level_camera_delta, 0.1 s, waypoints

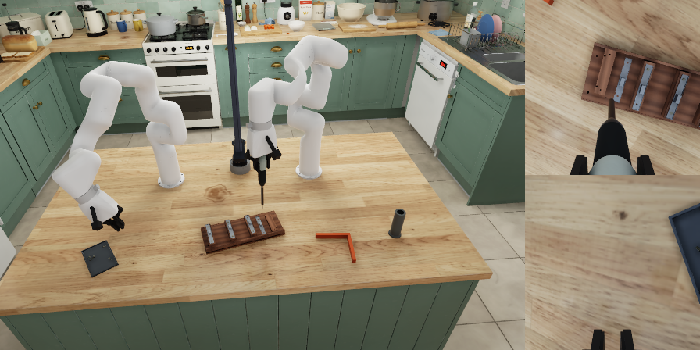R -564 916 954, 41 91 2, -89 41 -22, 11. L -25 733 1060, -1 100 -3, -84 -2 -54, 34. Camera 1028, -2 60 80, 100 3 0

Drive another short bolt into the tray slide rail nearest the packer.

R460504489516551523501 L530538506500500498466
